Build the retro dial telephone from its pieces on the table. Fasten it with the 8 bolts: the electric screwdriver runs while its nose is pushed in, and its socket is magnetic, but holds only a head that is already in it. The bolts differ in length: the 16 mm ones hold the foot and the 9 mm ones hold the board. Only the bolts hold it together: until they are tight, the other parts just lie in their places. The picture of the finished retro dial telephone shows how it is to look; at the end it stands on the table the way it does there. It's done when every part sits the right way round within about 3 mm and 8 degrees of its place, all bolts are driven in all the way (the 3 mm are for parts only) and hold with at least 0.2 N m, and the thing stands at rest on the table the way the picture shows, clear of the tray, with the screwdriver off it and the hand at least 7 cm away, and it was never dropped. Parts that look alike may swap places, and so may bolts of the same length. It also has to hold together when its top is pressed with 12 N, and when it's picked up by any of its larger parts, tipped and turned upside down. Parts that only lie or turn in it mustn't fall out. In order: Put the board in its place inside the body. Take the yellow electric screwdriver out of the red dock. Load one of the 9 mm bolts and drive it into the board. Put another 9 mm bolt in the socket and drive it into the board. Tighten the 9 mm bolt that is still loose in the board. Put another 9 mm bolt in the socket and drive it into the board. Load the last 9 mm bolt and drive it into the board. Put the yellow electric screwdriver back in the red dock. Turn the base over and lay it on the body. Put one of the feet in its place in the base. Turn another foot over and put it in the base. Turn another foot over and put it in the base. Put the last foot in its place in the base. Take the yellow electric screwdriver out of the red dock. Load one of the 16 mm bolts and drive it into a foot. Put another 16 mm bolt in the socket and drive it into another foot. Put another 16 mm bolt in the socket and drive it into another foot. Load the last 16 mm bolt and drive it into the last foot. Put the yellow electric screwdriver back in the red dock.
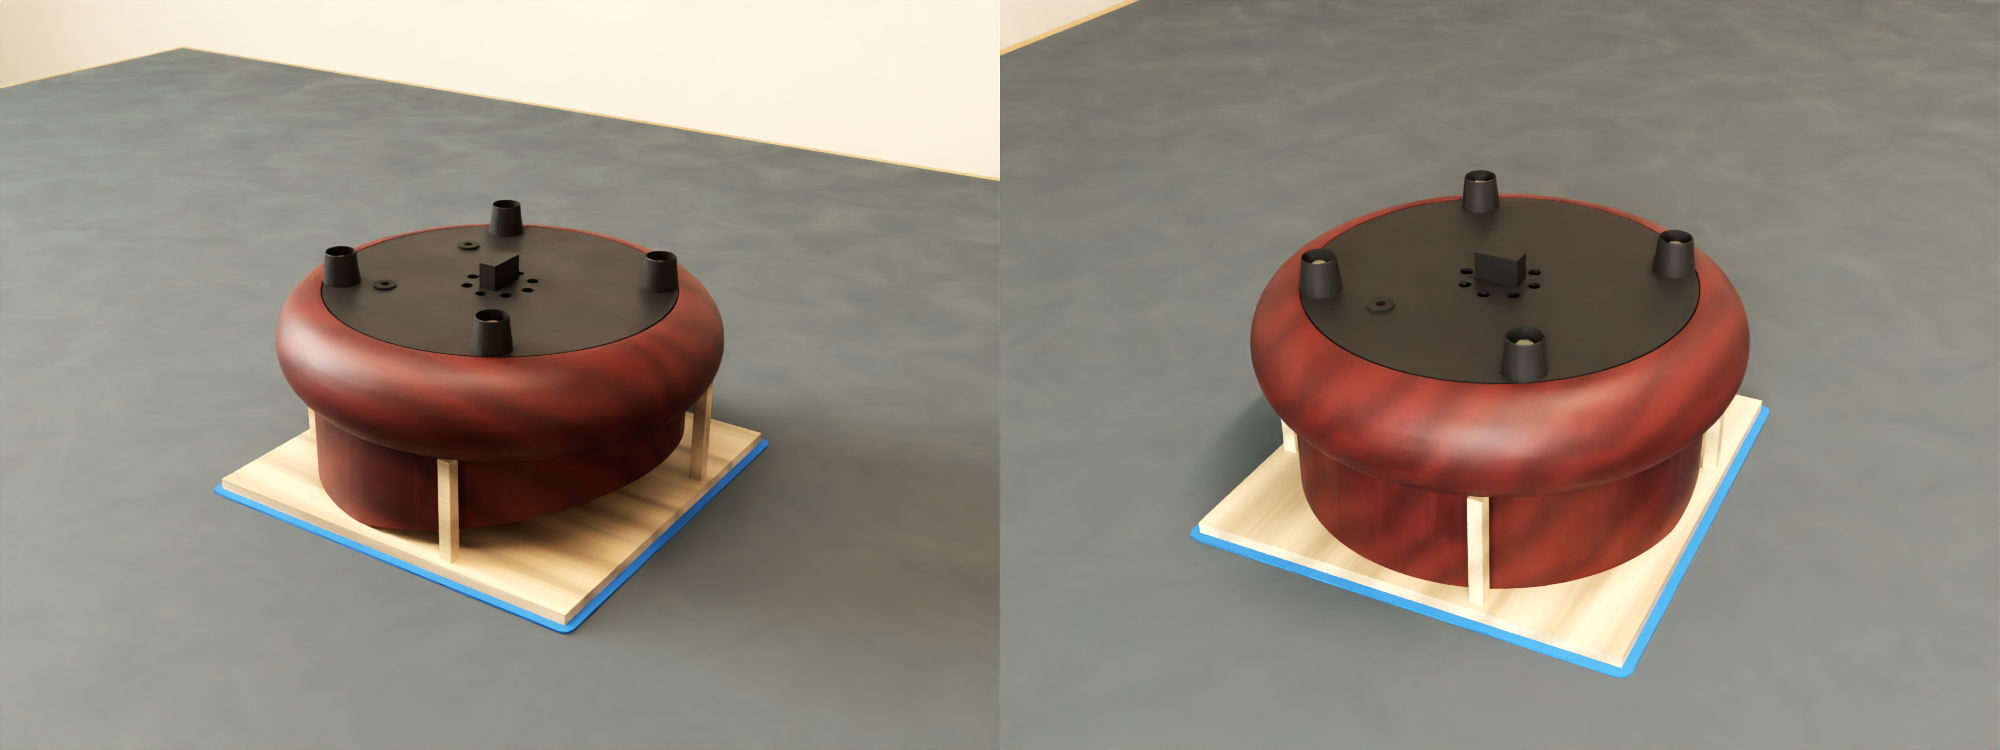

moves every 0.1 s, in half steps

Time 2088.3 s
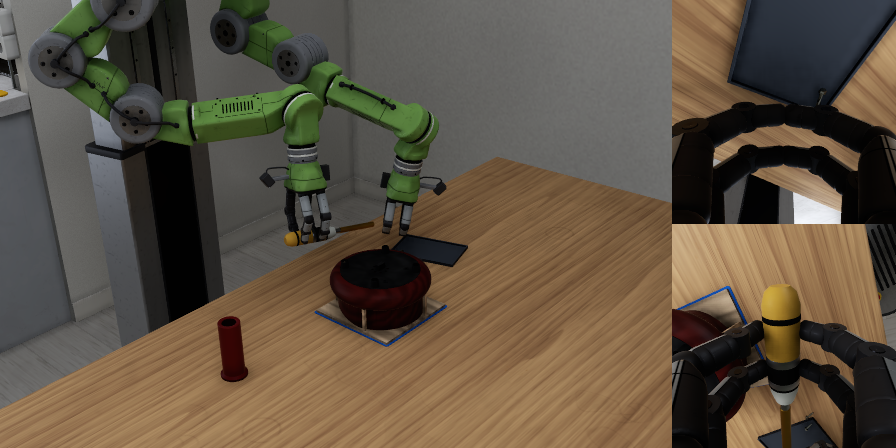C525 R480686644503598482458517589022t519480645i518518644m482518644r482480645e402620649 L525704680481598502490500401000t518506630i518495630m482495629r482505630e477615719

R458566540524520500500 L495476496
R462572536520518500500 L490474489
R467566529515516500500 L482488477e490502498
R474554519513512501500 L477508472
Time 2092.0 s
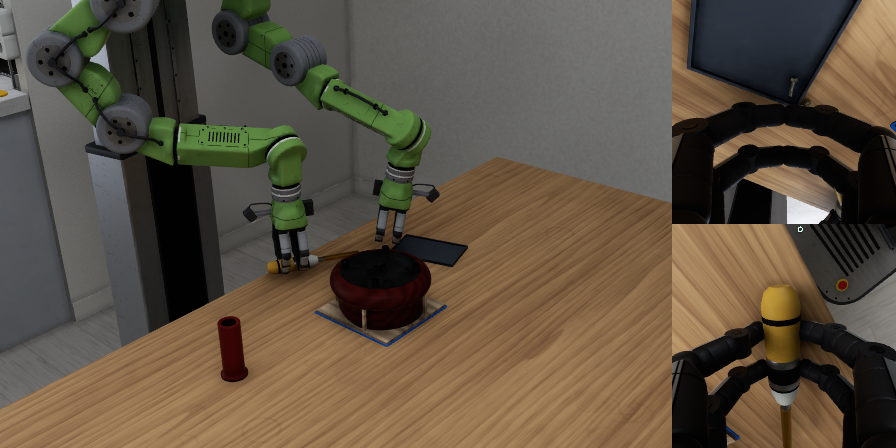C525 R470706652500600499473501596022t518480645i518518644m482518644r482480645e395624648 L521706674481598502490500401000t518506630i518495630m482495629r482505630e476616717

Ri499464480m499463479 L499506502
Ri499464480m499463479 L499512502e501514498
Ri499464480m499463479 L499518502
Ri499464480m499463479 L501520503
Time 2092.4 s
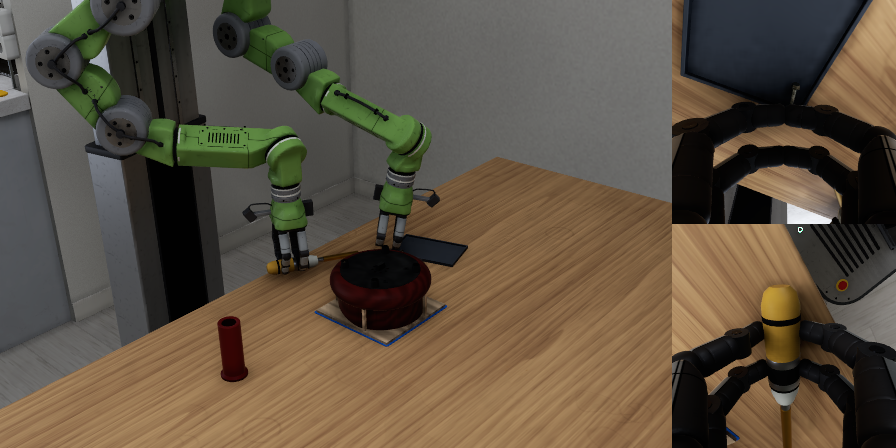C525 R470706652500600499473501596022t518480645i518518644m482518644r482480645e395625648 L521709674481598502490500401000t518506630i518495630m482495629r482505630e477618717

Ri499464480m499463479 L504518500e506514496
Ri499464480m499463479e502494501 L505514498
Ri499464480m499463479r499540476 L509506500
Ri499464480m499463479r499540476 L511504500
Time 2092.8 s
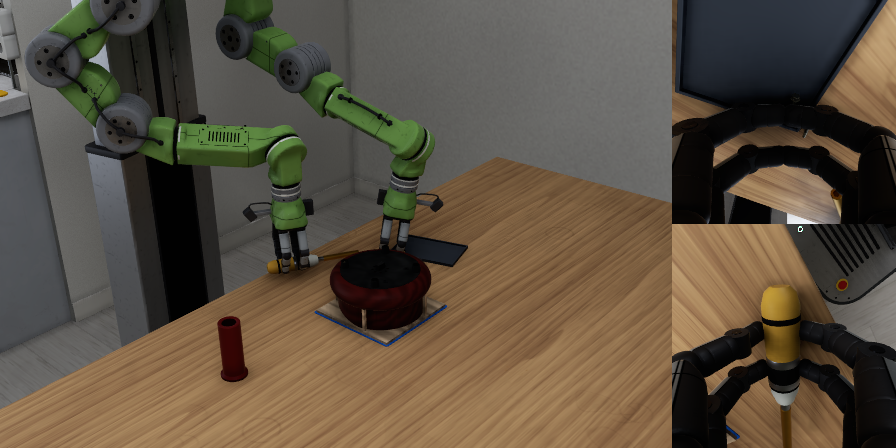C525 R470706653500600499473501596022t518480645i518518644m482518644r482480645e395624648 L524711674481598501490500401000t518505630i518494630m482495629r482505630e478619716

Ri499464480m499463479r499540476 L509504500
Ri499464480m499463479r499540476 L509506500
Ri499464480m499463479r499540476 L511506500
Ri499464480m499463479r499540476 L511506500
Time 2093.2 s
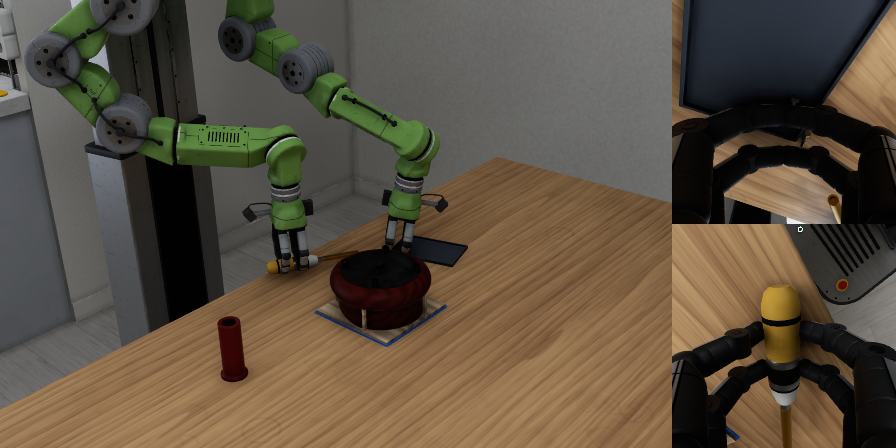C525 R470706653500600499473501596022t518480645i518518644m482518644r482480645e395624648 L526712674482598501490499401000t518505629i518495630m482495629r482505630e480620715

Ri499464480m499463479r499540476 L511506500
Ri499464480m499463479r499540476 L511506500
Ri499464480m499463479r499540476 L510506502
R507498503i499464480m499463479r499540476 L510508502
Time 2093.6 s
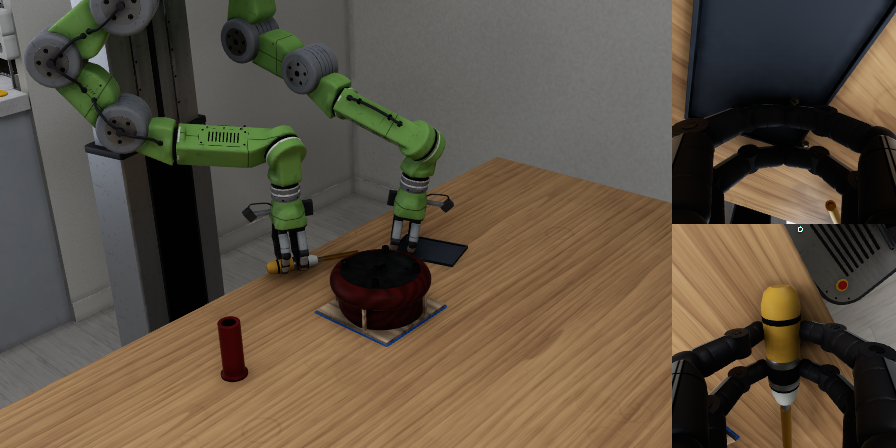C525 R470706653500600499473501596022t518480645i518518644m482518644r482480645e395624648 L529712673482598501490499401000t518505629i518495630m482495629r482505630e483619714

R525498509i499464480m499463479r499540476 L511508500
R538498513i499464480m499463479r499540476 L510506502t500493496
R542500514i499464480m499463479r499540476 L508506501e508510497
R532500512i499464480m499463479r499540476 L506506501
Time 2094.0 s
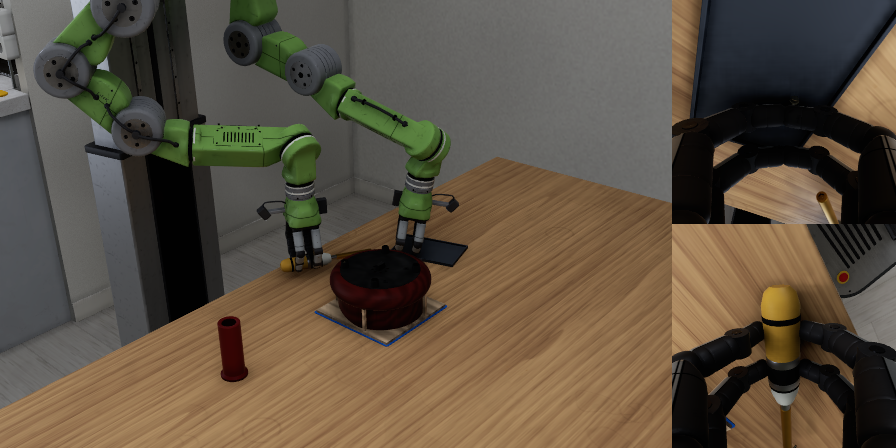C525 R478706655500600499473501596022t518480645i518518644m482518644r482480645e402626649 L532712673482598501490499401000t518505629i518495629m482495629r482505630e485620713

R515498507i499464480m499463479r499540476 L503506503e505514498
Ri499464480m499463479r499540476e506492501 L501506503
Ri499464480m499463479r499540476 Le505506498
Ri499464480m499463479r499540476 L498506504
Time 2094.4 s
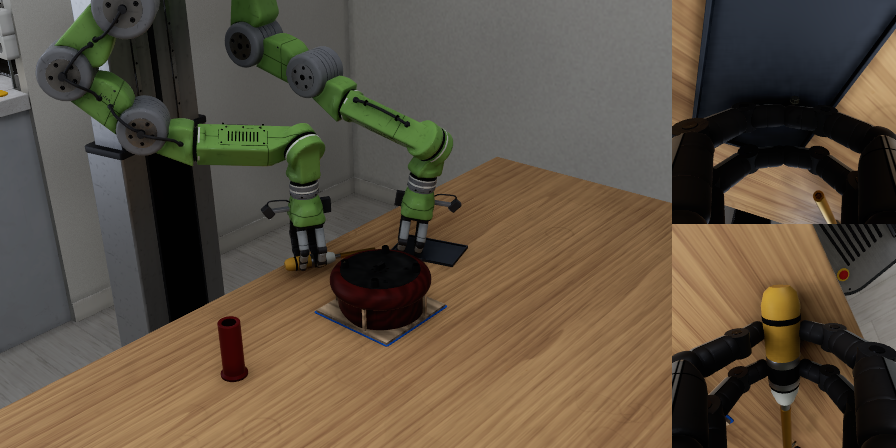C525 R479706656500600499473501596022t518480645i518518644m482518644r482480645e404626649 L533712673482598501490499401000t518505629i518495629m482495629r482505630e485621713

Ri499464480m499463479r499540476
Ri499464480m499463479r499540476 L497502503t500493497i500512493m500511494r500489493
Ri499464480m499463479r499540476 L497492503t500498499i500506497m500505497r500494497
Ri499464480m499463479r499540476 L496480500501502498500t500504501i500497500m500497500r500503500
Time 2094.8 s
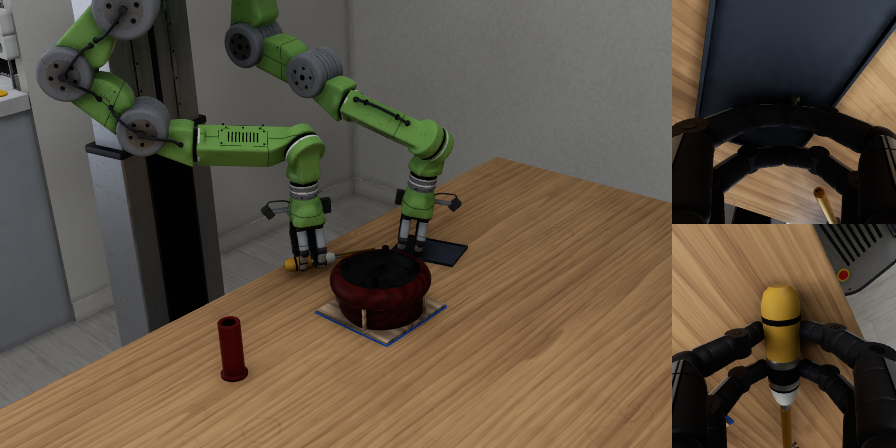C525 R479706655500600499473501596022t518480645i518518644m482518644r482480645e404626649 L533711673482598501490499401000t518505629i518495630m482495629r482505630e485621713

Ri499464480m499463479r499540476 L496466498501502494500t500508501i500492501m500492501r500508501
R497496501i499464480m499463479r499540476 L497464497500502491500
Rt501527487i499464480m499463479r499540476 L501474494499504488500
Ri499464480m499463479r499540476 L501490494499504488500
